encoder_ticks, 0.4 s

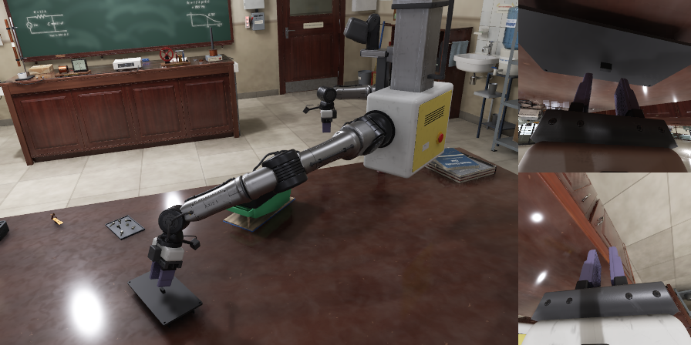R joints 83 44 -81 109 88 -95 27, 492 -187 169, -2 1 -100, 62 -79 -2, 17. L joints 35 94 -66 51 93 -51 -132, 244 926 80, 1 43 -90, -99 10 4, 38. Torso joints 246. Base. Camera -600 1326 779, 66 -63 -41, -71 -70 -6
2989,2544,1129,3294,3045,963,2359,17,2444,3113,1294,2624,3104,1467,547,38,246,0,0,2048

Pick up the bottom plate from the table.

2989,2544,1129,3294,3045,963,2359,17,2436,3071,1286,2564,3125,1489,520,30,246,0,0,2048
